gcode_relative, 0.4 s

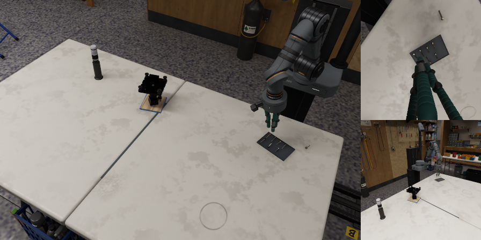R 446 -16 93, -13 17 -98, 11 98 15, 19. Base. Camera 1524 28 1098, -64 -30 -71, -46 89 4

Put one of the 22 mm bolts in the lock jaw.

G91 G1 X-7.5 Y49.8 Z-41.8 A-5.0 B-2.2 C8.3 S19.1
